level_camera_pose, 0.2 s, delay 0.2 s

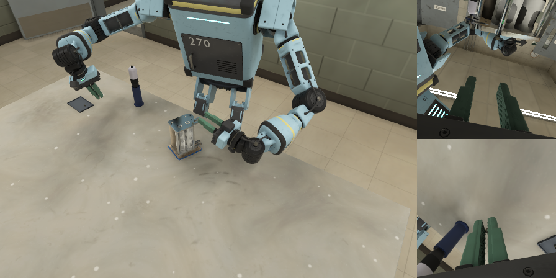R -467 709 1051, 32 94 13, -90 34 -26, 6. L -13 654 825, -79 -22 57, -59 4 -81, 30. Base. Camera 853, 0 67 74, 100 0 0
R383677513532594513410534474006 L497664456421478557441504419030 B500500500

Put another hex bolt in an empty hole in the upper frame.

R399674502541590516425543449000 L497663456
